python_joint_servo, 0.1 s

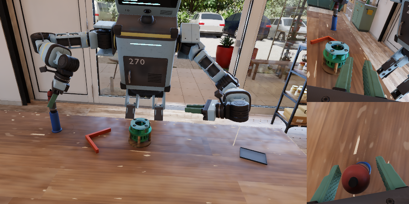R joints 106 72 -93 124 -125 97 -63, 438 -429 166, 22 -45 -87, -90 -43 0, 62. L joints 70 40 -40 68 133 -100 93, 492 220 204, -38 -90 -20, -93 38 3, 18. Torso joints 435. Base. Camera 1282 64 609, -90 0 -44, -3 100 5
right.servo_j([1.842, 1.260, -1.623, 2.169, -2.177, 1.687, -1.095])
right.gripper.move(0.062)
left.servo_j([1.227, 0.703, -0.703, 1.195, 2.322, -1.749, 1.629])
left.gripper.move(0.018)
torso.move(0.435)
base.move(0.000, 0.000, 0.000)

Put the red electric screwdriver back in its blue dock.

right.servo_j([1.875, 1.251, -1.589, 2.212, -2.128, 1.753, -1.078])
